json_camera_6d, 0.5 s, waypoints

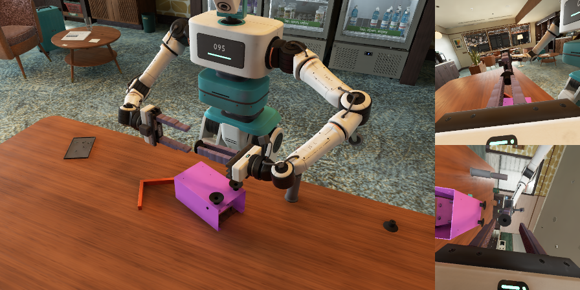R -99 -19 1045, 83 32 -45, 0 -81 -58, 68. L -40 12 1016, -83 -26 50, 56 -45 70, 19. Base. Camera 837, 0 -81 -59
{"right": {"position": [-0.099, -0.019, 1.045], "rotation": [0.555, -0.486, 0.675, -0.001, -0.812, -0.584], "gripper": 0.068}, "left": {"position": [-0.040, 0.012, 1.016], "rotation": [-0.043, -0.854, -0.519, 0.561, -0.450, 0.695], "gripper": 0.019}, "base": [0.000, 0.000, 0.000]}

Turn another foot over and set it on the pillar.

{"right": {"position": [-0.099, -0.019, 1.045], "rotation": [0.561, -0.485, 0.671, 0.000, -0.810, -0.586], "gripper": 0.068}, "left": {"position": [-0.055, 0.002, 1.019], "rotation": [0.005, -0.812, -0.583, 0.550, -0.485, 0.680], "gripper": 0.013}, "base": [0.000, 0.000, 0.000]}
